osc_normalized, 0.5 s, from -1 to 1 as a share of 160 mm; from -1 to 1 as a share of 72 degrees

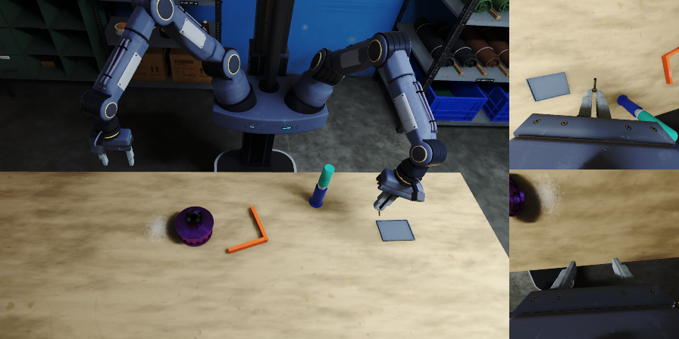R 435 -517 152, 0 0 -100, 0 -100 0, 68. L 604 281 158, 9 -24 -97, -23 -95 21, 8. Base. Camera 1146 -197 987, -63 10 -77, 5 100 8

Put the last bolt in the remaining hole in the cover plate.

[0.000, 0.000, 0.000, 0.000, 0.000, 0.000, -0.24, -0.062, -0.643, 0.273, -0.216, 0.060, 0.322, 1.00, 0.000, 0.000, 0.000]
